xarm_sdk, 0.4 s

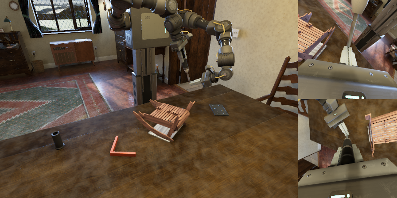R 466 21 403, 4 36 -93, 50 -81 -29, 31. L 480 91 239, -68 -59 -43, -71 68 19, 2. Base. Camera 1287 -552 657, -81 34 -47, 40 92 -2
right.set_servo_cartesian([465.8, 21.0, 403.2, -163.0, -12.4, 28.0])
right.set_gripper_position(237)
left.set_servo_cartesian([480.4, 90.9, 238.9, 156.2, -61.8, -112.6])
left.set_gripper_position(13)
base.move(0.0, 0.0, 0.0)

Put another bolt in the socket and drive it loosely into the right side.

right.set_servo_cartesian([465.4, 21.6, 403.8, -162.7, -12.6, 28.0])
right.set_gripper_position(0)
left.set_servo_cartesian([481.0, 91.3, 239.0, 156.2, -61.8, -112.6])
left.set_gripper_position(129)
